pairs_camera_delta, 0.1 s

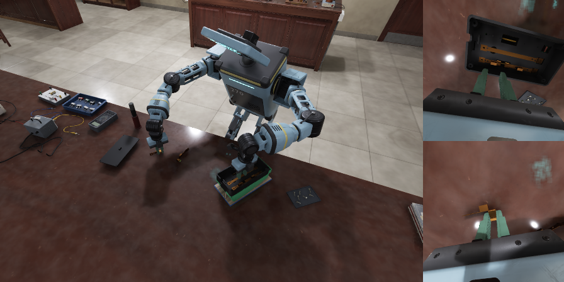R -311 63 1311, -1 70 72, 88 -34 34, 14. L 143 157 1016, -2 69 72, 83 -39 40, 26. Base. Camera 1009, 1 -70 -72

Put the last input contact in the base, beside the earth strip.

R: position x=+0 y=-1 z=-1 grip=-4 | L: position x=+0 y=-2 z=+0 rotation rx=+0.2 ry=-0.3 rz=+0.3 grip=+8
